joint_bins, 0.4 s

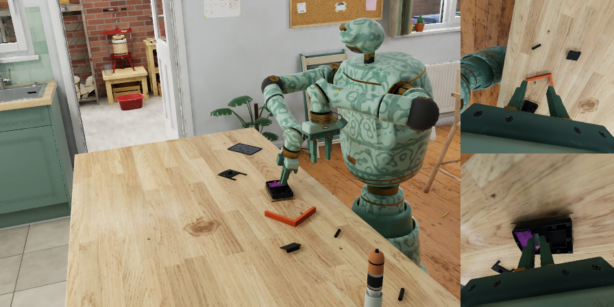R joints 103 1 -115 94 111 -95 134, 449 -13 812, 14 -25 -96, 19 96 -22, 11. L joints 119 60 -95 117 142 -117 11, 441 271 1012, 0 0 -100, 100 8 0, 39. Torso joints 259. Base. Camera 1084 1467 1566, -26 -89 -37, -95 30 -6

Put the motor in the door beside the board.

125 128 125 127 123 130 128 0 128 128 128 128 128 128 128 92 128 128 128 128
